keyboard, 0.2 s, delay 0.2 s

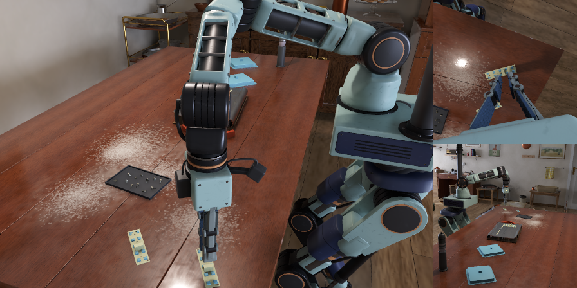R -17 485 476, -1 100 -1, 23 -1 -97, 18. Base. Camera 554, 0 49 87, 100 0 0

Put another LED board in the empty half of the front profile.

> f5
